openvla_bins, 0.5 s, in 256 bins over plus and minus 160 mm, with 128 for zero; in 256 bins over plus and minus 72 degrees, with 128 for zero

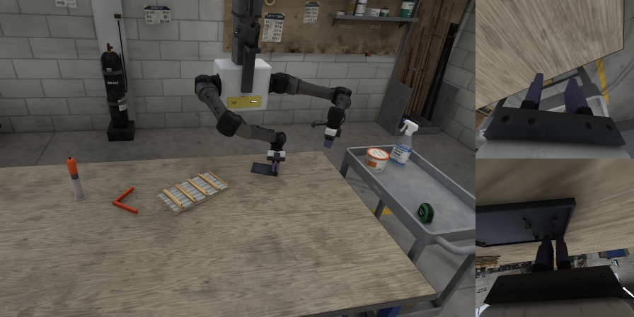R 204 63 1674, -8 100 -5, 100 8 0, 8. L 494 -81 1669, -6 84 54, 45 -46 77, 39. Base. Camera 969, 6 -84 -54

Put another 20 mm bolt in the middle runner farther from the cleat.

128 130 129 128 128 128 17 128 128 128 128 128 128 106 128 128 128
